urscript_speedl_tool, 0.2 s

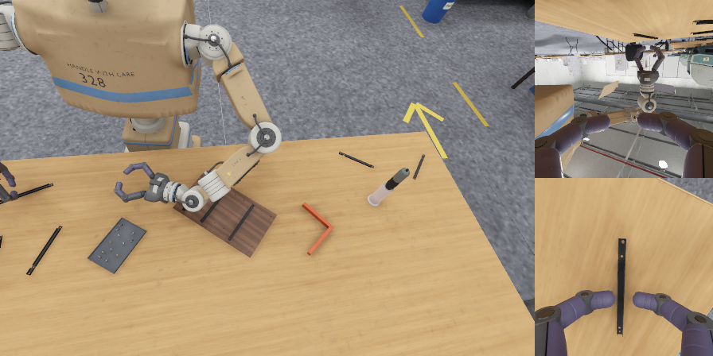R -696 846 383, 0 100 0, -49 0 87, 18, tips 0 -18 130, 0 17 131. L -351 744 396, -97 0 24, -24 0 -97, 28, tips 0 22 130, 0 -22 130. Base. Camera 1637, 11 86 49, 99 -12 0

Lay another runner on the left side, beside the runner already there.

speedl(in_tool([-0.001, -0.002, 0.022, 0.00, 0.00, 0.00]), a=5) # right
rq_move(218) # right
set_thumb([0.000, 0.000, 0.000]) # right
set_index([0.000, 0.000, 0.000]) # right
speedl(in_tool([0.001, 0.002, -0.002, 0.00, 0.00, 0.00]), a=5) # left
rq_move(199) # left
set_thumb([0.000, 0.000, 0.000]) # left
set_index([0.000, 0.000, 0.000]) # left
set_base([0.000, 0.000, 0.00])
